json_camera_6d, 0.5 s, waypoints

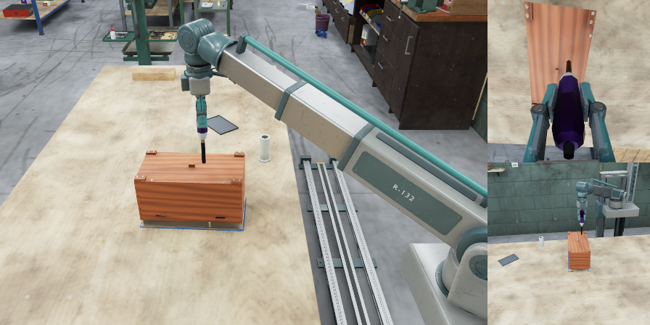R -112 -117 1186, 1 83 56, 9 55 -83, 28. Base. Camera 899, 0 -84 -55
{"arm": {"position": [-0.112, -0.117, 1.186], "rotation": [0.996, -0.057, 0.072, 0.091, 0.552, -0.829], "gripper": 0.028}, "base": [0.000, 0.000, 0.000]}

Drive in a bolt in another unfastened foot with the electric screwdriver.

{"arm": {"position": [-0.039, -0.090, 1.150], "rotation": [0.997, -0.048, 0.068, 0.083, 0.560, -0.824], "gripper": 0.000}, "base": [0.000, 0.000, 0.000]}
